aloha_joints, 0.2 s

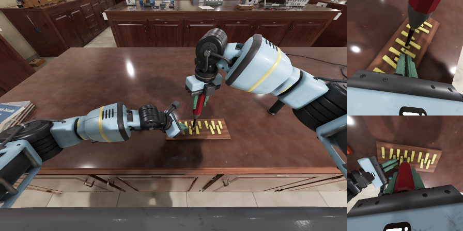R joints 113 23 -73 90 -96 105 43, 540 -101 179, 0 0 -100, 37 -93 0, 33. L joints 96 26 -88 100 -119 41 10, 520 -52 39, 27 -66 -71, -93 -37 0, 5. Torso joints 371. Base. Head 0 50. Camera 203 0 509, 64 0 -77, 0 -100 0
[1.679, 0.457, -1.529, 1.752, -2.078, 0.719, 0.170, 0.05, 1.967, 0.408, -1.267, 1.568, -1.684, 1.825, 0.748, 0.30, 0.371, 0.000, 0.000, 0.000, -0.002, 0.873]

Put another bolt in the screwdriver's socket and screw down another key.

[1.662, 0.458, -1.536, 1.740, -2.084, 0.704, 0.160, 0.00, 1.965, 0.414, -1.290, 1.566, -1.682, 1.803, 0.743, 0.00, 0.374, 0.000, 0.000, 0.000, -0.003, 0.873]
